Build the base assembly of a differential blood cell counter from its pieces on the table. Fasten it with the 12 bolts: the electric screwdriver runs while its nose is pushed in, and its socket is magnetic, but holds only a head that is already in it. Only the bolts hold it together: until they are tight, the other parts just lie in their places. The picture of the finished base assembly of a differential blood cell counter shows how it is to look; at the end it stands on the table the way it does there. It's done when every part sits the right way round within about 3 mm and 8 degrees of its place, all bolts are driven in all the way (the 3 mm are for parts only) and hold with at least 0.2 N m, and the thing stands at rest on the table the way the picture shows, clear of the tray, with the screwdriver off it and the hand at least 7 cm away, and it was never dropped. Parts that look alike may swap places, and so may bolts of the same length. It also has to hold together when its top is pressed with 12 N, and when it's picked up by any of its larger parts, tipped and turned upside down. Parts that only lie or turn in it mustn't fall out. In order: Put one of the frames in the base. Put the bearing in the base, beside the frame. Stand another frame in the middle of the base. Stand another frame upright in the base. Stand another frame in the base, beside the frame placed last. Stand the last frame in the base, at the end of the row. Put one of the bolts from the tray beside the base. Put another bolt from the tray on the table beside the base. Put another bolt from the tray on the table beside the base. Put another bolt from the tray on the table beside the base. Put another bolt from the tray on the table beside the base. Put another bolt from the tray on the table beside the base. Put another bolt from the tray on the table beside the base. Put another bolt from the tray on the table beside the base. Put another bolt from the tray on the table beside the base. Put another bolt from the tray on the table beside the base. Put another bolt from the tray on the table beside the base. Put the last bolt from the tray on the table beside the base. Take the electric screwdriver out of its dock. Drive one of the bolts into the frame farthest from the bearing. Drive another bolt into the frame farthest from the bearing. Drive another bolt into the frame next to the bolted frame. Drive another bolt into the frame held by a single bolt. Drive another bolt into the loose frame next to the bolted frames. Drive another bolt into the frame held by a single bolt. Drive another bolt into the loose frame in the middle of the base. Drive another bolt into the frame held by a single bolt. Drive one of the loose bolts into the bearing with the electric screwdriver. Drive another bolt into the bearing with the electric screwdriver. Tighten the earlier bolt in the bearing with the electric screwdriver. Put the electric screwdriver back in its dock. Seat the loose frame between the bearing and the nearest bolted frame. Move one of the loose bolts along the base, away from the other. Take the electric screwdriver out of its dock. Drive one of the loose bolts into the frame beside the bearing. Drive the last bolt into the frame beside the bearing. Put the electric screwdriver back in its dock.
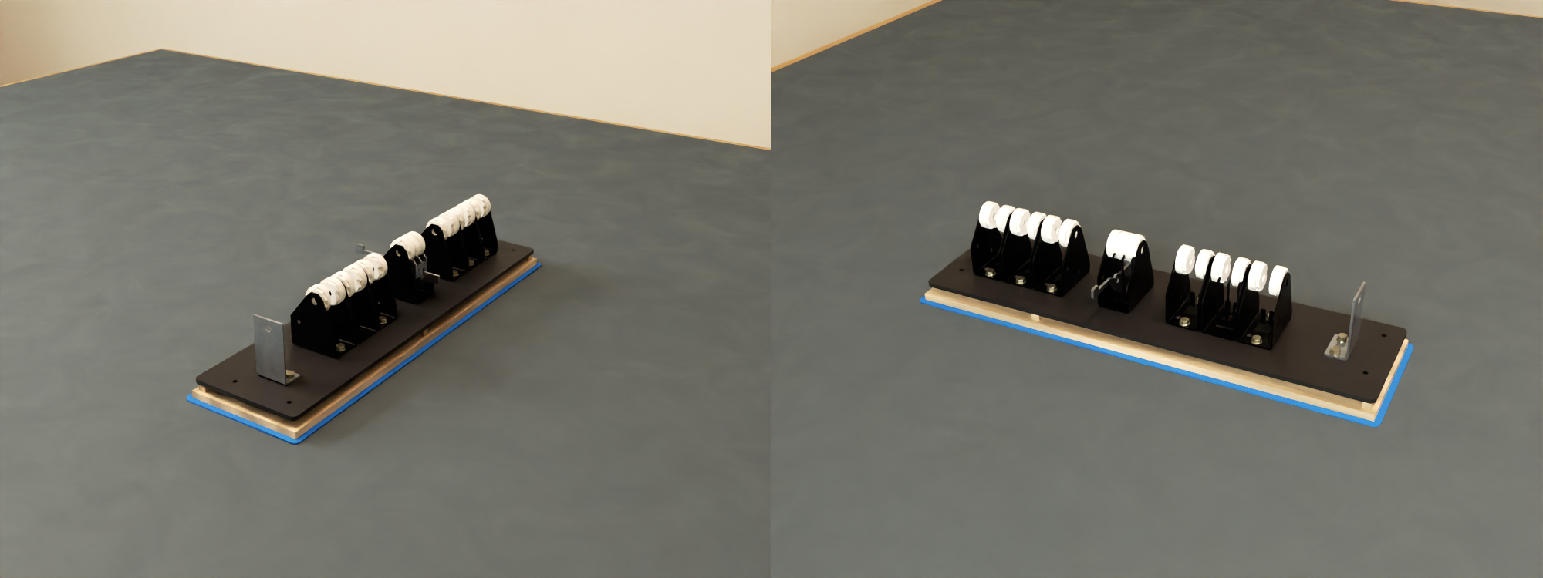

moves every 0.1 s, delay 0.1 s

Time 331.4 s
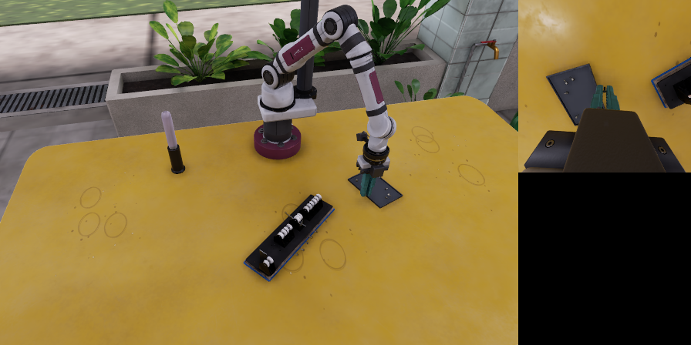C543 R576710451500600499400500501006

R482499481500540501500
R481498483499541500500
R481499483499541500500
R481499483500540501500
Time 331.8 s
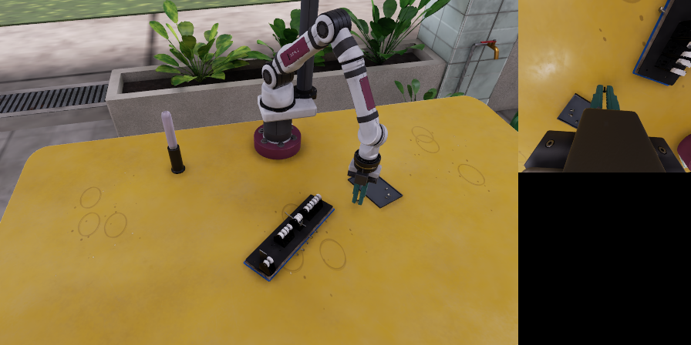C543 R567709443500600500419500559006

R480500483500541501500
R480500483499541501500
R480500485499540500500
R479500486499541500500
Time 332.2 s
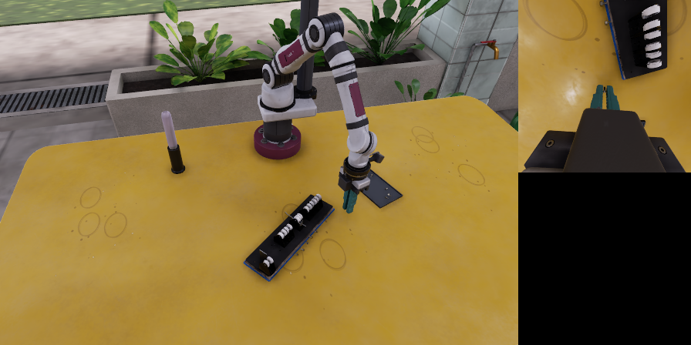C543 R559709437499600501462499592006

R478500487500541501500
R477500487500541501500
R477500487499541501500
R477501488499540500500
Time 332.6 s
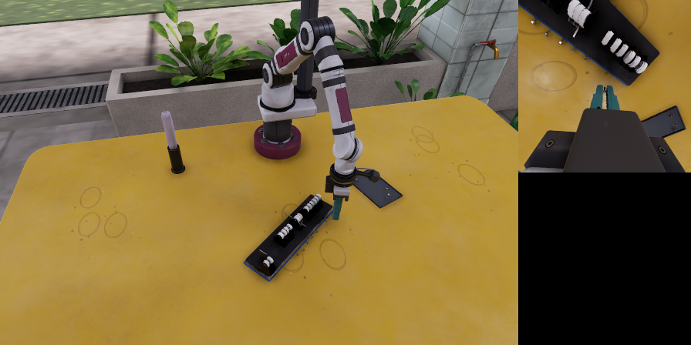C543 R549709431499600502524499597006

R480505491500534500500
R485509494500525501500
R491511497499514501500
R496512499
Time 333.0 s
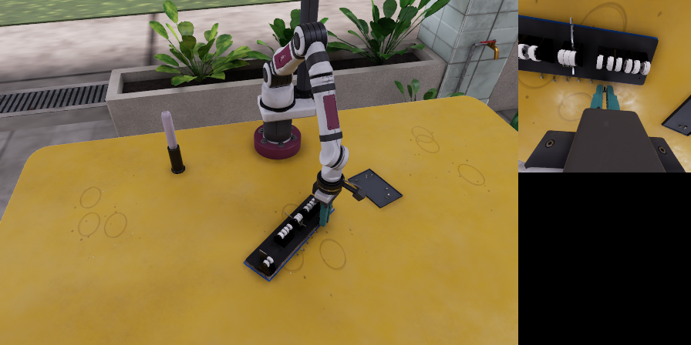C543 R542712428500600502564499577006

R498509501
R498506502
R498504501
R499503500
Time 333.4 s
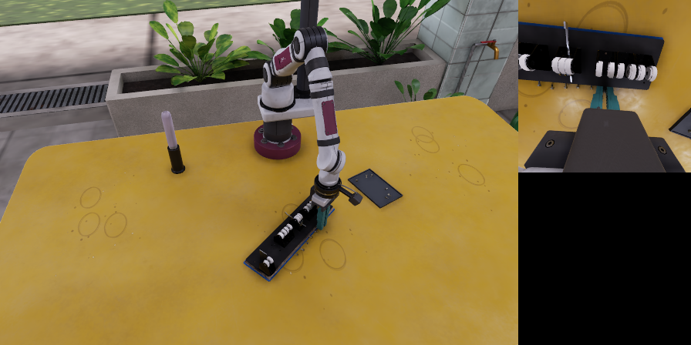C543 R541716428500600501566499575006

hold
R500501501
R501501501
R501501501501500500504
hold
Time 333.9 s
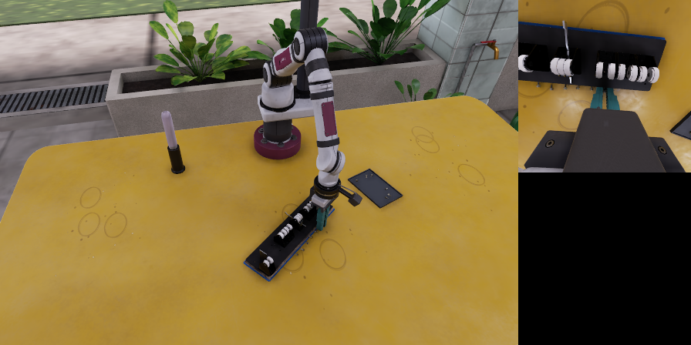C543 R541716428499600501566500576006

hold
hold
hold
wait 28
R499497500
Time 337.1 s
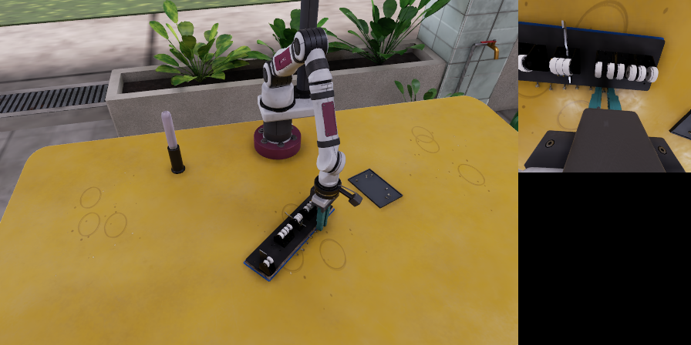C543 R541716428500600502566499575010

R499491501500500500505
R507488503500494500500
R519488507500486500500
R533492511500478500500
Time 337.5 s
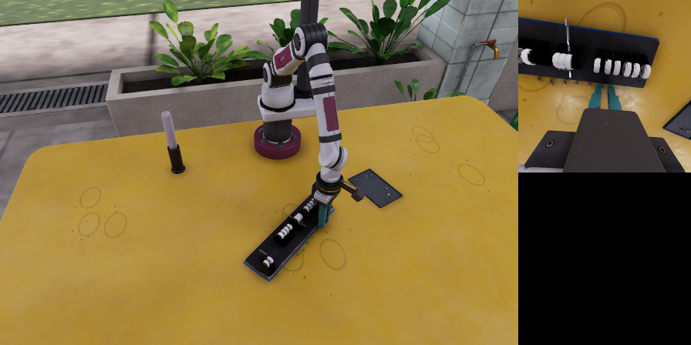C543 R545712430500600501558499582015

R544496515500471500497
R549498518501468500500
R550497521501467500500
R548496525500467499500
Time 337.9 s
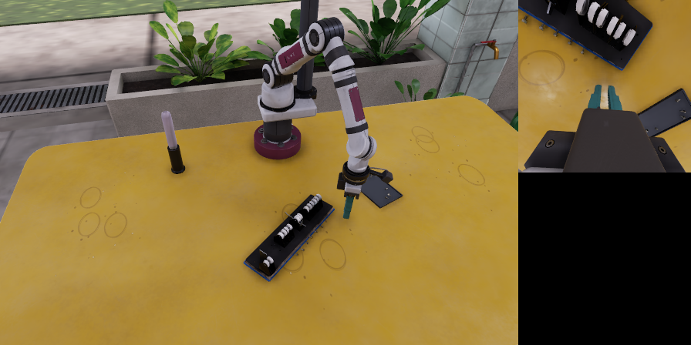C543 R562711436498600501521500598012

R544496529501467499500
R543497532501467499500
R543498534501467499500
R539498534501468499500
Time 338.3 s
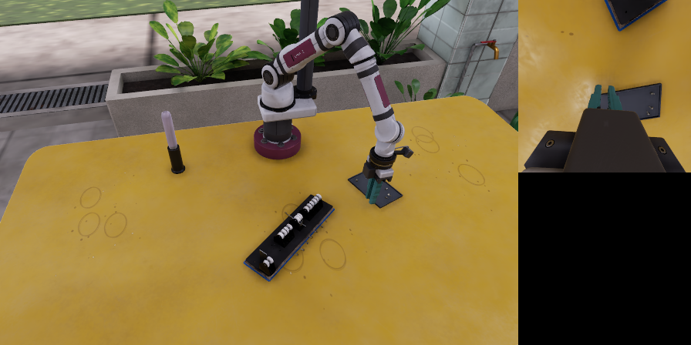C543 R581709449498600500472500596012

R535498534501469499500
R527503528501476499500
R517510518501485499500
R509510509501492499500
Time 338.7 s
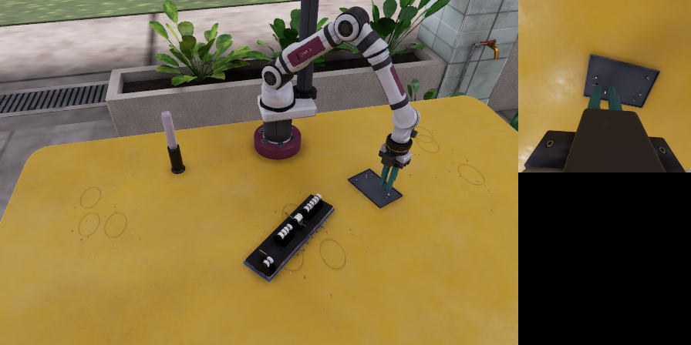C543 R595710461498600499436499577012

hold
hold
R500500500
hold
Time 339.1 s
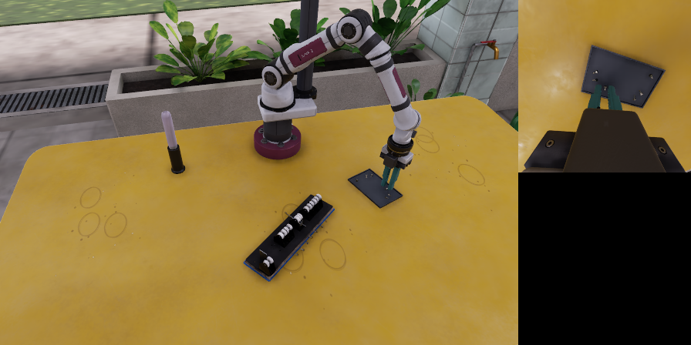C543 R596712463498600499433499574012

hold
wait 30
R500502501
R500507501
R501510502
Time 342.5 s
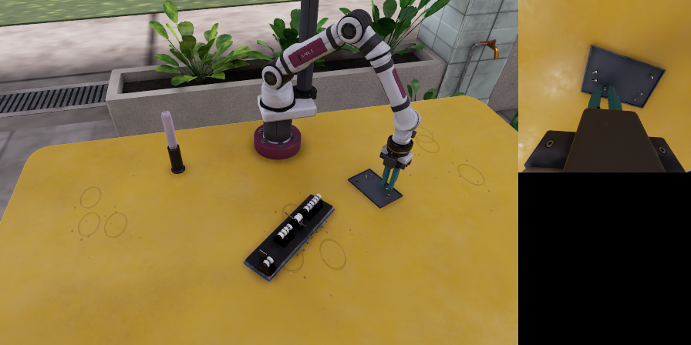C543 R596712463499600500433499574012

R501508502
R500505501
hold
R500501500
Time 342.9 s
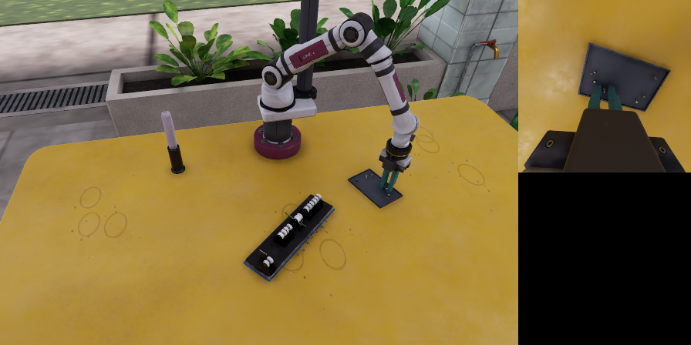C543 R596716464499600500433499574012

hold
R501500500500500500497
hold
R500500500500500500497
hold
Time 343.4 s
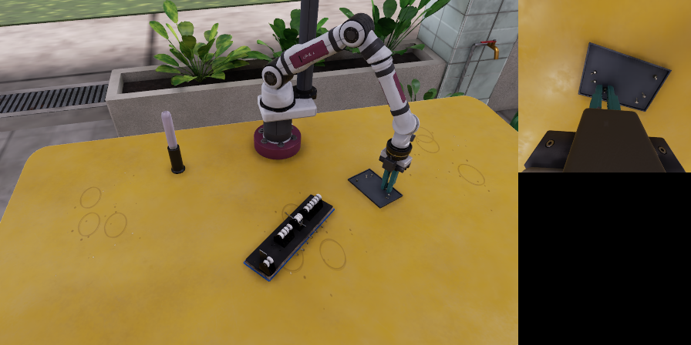C543 R596716464498600500433499574008

R500500500500500500497
hold
hold
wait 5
R500498500
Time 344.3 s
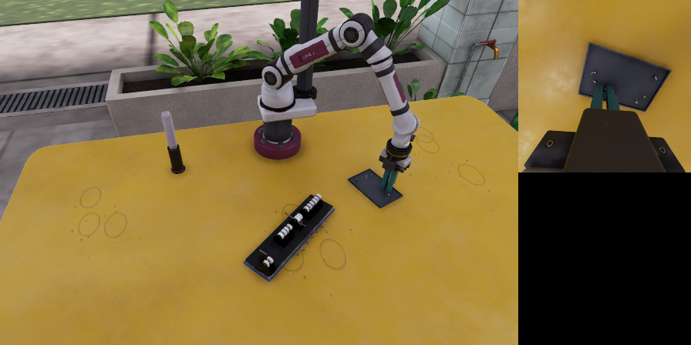C543 R596716464498600500433499574006

R499493500
R496489496500497500500
R489488487500488500500
R482491479501479500500
